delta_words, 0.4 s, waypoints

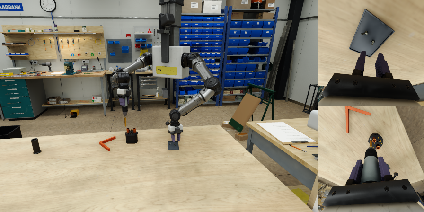R -242 380 1222, -2 100 0, 37 1 93, 37. L 113 630 1152, 5 99 -14, 94 0 33, 28. Base. Camera 689, 0 32 95, 100 1 0

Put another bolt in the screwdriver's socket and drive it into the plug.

R up 1 tipaway 0 close 37 L down 9 close 16 B500500500
